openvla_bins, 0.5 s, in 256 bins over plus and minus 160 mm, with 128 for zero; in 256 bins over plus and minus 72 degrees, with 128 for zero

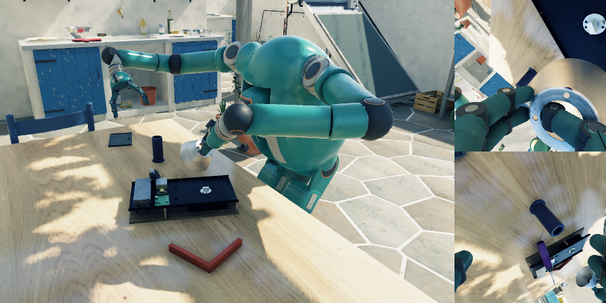R -382 -176 1433, 39 90 -18, 91 -41 -9, 117, tips 0 -67 146, 12 67 147, -12 67 147. L -56 -25 1041, -35 21 91, -50 78 -37, 0, tips 0 9 145, 12 -4 146, -12 -7 146. Base. Camera 590, 1 -92 -39

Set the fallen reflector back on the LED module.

175 137 48 104 153 105 238 128 128 128 128 128 128 128 128 128 92 103 156 126 143 185 0 128 128 128 128 128 128 128 128 128 128 128 128
